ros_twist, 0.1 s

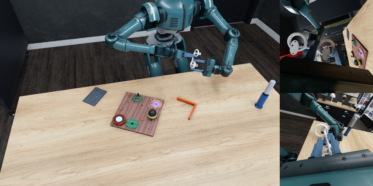R 413 -96 261, 22 93 -28, 90 -9 42, 23. L 431 -77 195, -58 -81 9, 36 -35 -86, 47. Base. Camera 1289 -814 1044, -64 27 -72, 40 92 -1

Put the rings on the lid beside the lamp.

right_twist: {linear: {x: 0.013, y: 0.034, z: -0.012}, angular: {x: 0.00, y: 0.00, z: 0.00}}
right_gripper: {position: 0.023}
left_twist: {linear: {x: 0.000, y: 0.000, z: 0.000}, angular: {x: 0.00, y: 0.00, z: 0.00}}
left_gripper: {position: 0.037}
cmd_vel: {linear: {x: 0.000, y: 0.000}, angular: {z: 0.00}}
